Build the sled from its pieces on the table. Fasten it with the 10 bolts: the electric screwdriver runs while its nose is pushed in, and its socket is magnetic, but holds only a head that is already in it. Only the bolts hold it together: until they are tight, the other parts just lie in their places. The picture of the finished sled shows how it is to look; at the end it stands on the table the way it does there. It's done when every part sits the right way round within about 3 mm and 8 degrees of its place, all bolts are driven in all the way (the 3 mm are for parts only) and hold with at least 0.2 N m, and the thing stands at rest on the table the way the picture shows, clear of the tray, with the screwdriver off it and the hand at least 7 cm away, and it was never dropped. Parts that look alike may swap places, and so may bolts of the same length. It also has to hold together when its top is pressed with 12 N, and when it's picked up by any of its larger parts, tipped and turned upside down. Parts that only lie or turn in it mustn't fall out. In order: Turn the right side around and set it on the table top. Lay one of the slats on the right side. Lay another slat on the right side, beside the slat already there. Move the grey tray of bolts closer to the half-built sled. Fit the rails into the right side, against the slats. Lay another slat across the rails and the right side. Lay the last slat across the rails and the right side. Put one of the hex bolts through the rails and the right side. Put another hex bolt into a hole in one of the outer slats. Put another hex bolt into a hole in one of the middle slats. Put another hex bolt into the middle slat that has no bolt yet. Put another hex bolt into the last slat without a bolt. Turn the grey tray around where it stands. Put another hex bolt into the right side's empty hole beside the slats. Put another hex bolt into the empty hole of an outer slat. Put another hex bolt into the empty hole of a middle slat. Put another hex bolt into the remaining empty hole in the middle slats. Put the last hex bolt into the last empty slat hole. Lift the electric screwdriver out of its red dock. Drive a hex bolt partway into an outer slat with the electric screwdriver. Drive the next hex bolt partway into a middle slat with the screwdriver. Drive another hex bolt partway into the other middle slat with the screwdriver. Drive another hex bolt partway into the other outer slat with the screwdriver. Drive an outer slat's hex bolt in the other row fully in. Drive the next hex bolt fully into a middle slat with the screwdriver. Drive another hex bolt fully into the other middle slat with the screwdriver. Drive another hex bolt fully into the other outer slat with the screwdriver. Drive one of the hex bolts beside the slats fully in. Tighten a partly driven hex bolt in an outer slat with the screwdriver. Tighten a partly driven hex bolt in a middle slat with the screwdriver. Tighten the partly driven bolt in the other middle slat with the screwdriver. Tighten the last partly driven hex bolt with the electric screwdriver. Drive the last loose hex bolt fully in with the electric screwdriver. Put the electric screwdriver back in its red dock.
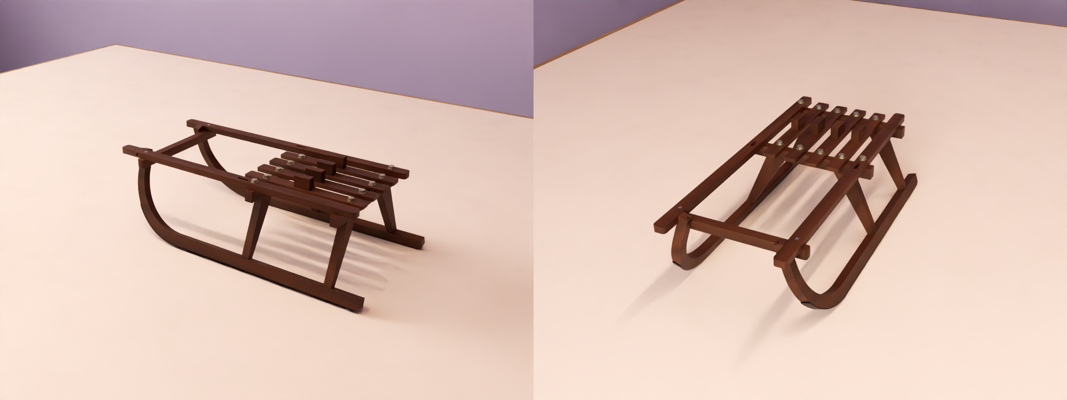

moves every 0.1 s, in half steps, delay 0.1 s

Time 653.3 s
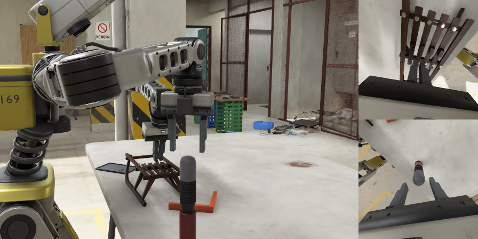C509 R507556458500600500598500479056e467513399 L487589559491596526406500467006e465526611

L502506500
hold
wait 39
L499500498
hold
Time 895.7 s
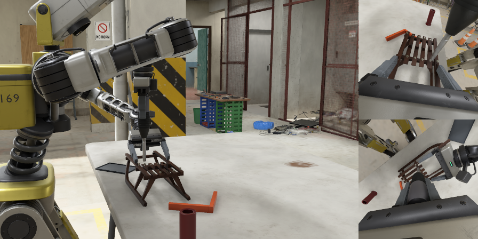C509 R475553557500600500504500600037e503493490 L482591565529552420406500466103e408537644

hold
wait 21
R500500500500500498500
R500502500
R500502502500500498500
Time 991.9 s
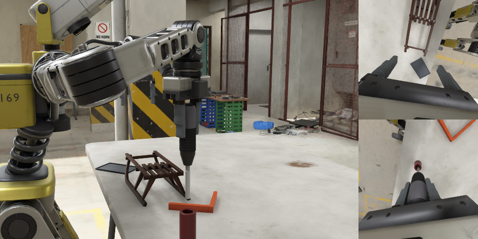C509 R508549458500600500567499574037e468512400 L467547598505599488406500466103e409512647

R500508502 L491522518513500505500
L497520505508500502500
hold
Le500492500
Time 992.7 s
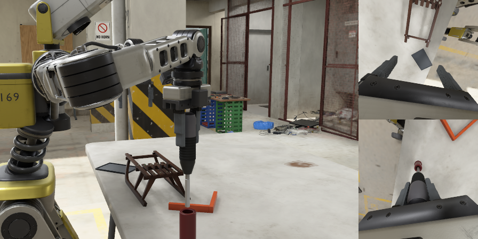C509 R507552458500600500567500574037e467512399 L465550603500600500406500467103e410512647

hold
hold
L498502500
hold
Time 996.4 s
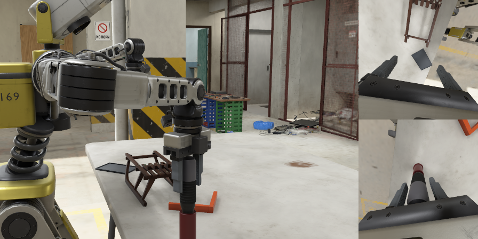C509 R508578458500600500567500574056e466516399 L465550603500600500406500467103e409511647

hold
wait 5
R500492500
R502478500
R502462500
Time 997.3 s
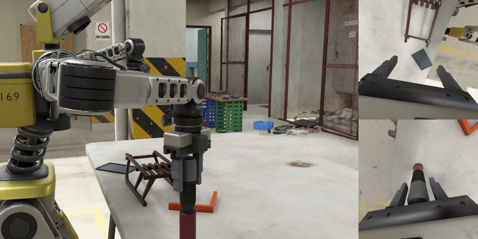C509 R508576458500600500567500574056e466516399 L465550603500600500406500467103e409511647

R500444500
R500432502
R500430500
R500436500
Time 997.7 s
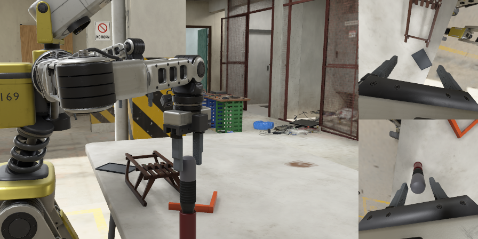C509 R508564458500600500567499574056e466515399 L465550603500600500406500467103e409511647

R500446500
R500460500
R500474500
R500484500
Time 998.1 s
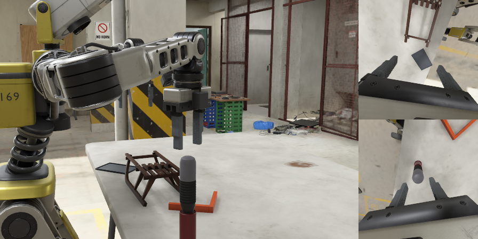C509 R508553458500600500567500574056e467513399 L465550603500600500406500467103e409511647

hold
hold
hold
hold
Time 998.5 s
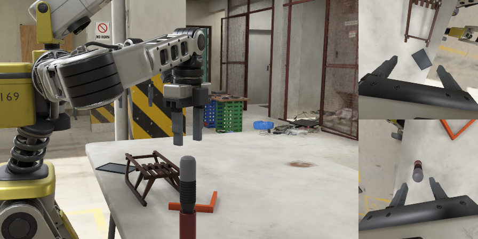C509 R508551458500600500567500574056e468513400 L465550603500600500406500467103e409511647

hold
hold
hold
hold
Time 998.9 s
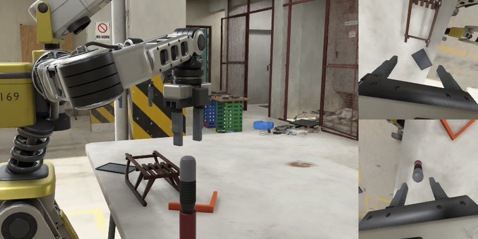C509 R508552458500600500567500574056e468513400 L465550603500600500406500467103e409511647

hold
hold
hold
hold
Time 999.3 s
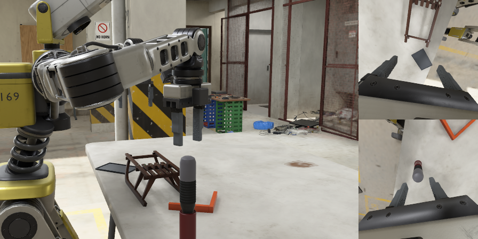C509 R508552458500600500567500574056e468513400 L465550603500600500406500467103e409511647

done
